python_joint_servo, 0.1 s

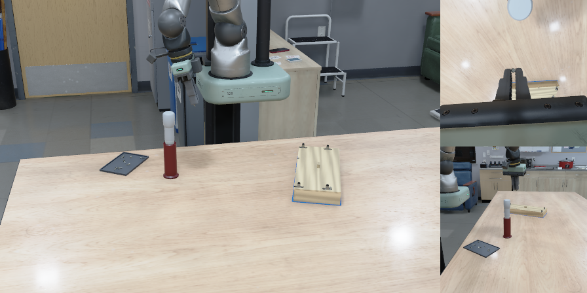R joints 38 29 11 101 12 54 73, 506 -203 256, 8 25 -97, -95 32 0, 6. Torso joints 563. Base. Camera 2040 -420 771, -90 17 -39, 19 98 0
arm.servo_j([0.669, 0.504, 0.192, 1.755, 0.204, 0.949, 1.281])
arm.gripper.move(0.006)
torso.move(0.563)
base.move(0.000, 0.000, 0.000)

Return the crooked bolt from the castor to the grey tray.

arm.servo_j([0.802, 0.515, 0.199, 1.753, 0.274, 0.997, 1.125])
arm.gripper.move(0.000)
